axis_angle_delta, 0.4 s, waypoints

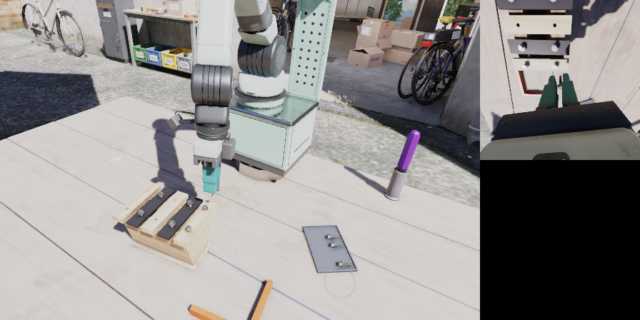R 391 76 189, 5 -1 -100, -94 -35 -4, 14. Camera 817 419 596, -72 -45 -53, -55 84 2

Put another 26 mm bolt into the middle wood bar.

position: 2.5 -8.3 -1.1; rotation: 0.89 0.33 -0.32 18.4; gripper: 0.0
